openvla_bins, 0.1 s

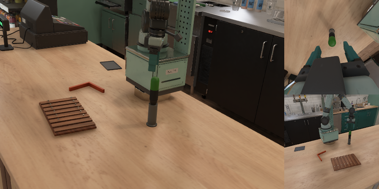R 47 -121 1385, -9 90 42, 19 -40 90, 76. Camera 736, 6 -91 -41

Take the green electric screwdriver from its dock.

130 129 128 128 128 128 207
